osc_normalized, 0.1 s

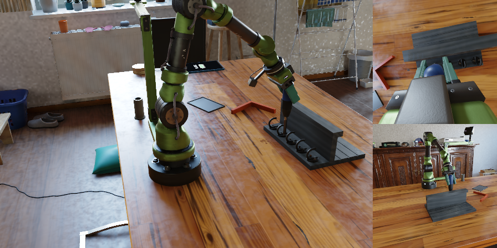R 436 93 929, 52 4 -85, 9 -100 1, 40. Camera -171 -1057 1447, 18 88 -44, 97 -22 -4

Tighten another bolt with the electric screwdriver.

[0.001, -0.038, 0.018, 0.000, 0.000, 0.000, 1.00]
